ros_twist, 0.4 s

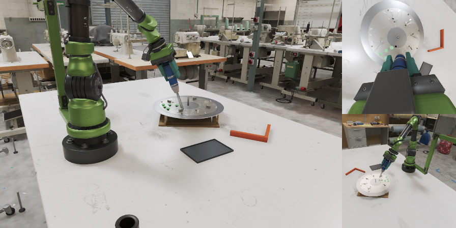R 371 93 191, 44 -10 -89, 50 -79 34, 38. Camera -172 -743 401, 51 79 -35, 84 -54 1

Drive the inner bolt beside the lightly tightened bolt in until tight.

twist: {linear: {x: 0.035, y: -0.044, z: 0.015}, angular: {x: 0.29, y: 0.27, z: 0.00}}
gripper: {position: 0.000}
